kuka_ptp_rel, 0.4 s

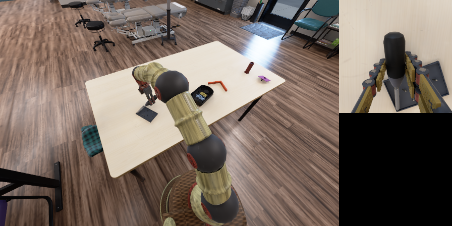R joints -23 37 17 66 -10 58 -93, 719 244 58, 8 -13 -99, -86 -51 0, 36. Torso joints 71. Base. Camera 52 183 793, 58 -8 -81, -13 -99 0

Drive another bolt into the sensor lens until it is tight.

PTP_REL {A1 0.83, A2 -0.94, A3 -0.63, A4 0.03, A5 0.24, A6 1.33, A7 -1.17}
GRIP(0.0)
SET_base({forward 0.0, left 0.1, turn_left 0.05})
